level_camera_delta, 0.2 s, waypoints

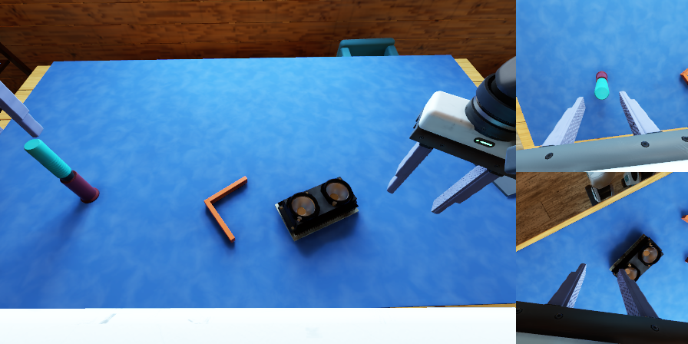R 260 360 199, 0 100 0, -85 0 53, 60. L -461 345 330, 1 100 -1, 100 -1 3, 66. Base. Head 0 56. Camera 605, 0 83 56, 100 0 0

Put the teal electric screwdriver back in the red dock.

done
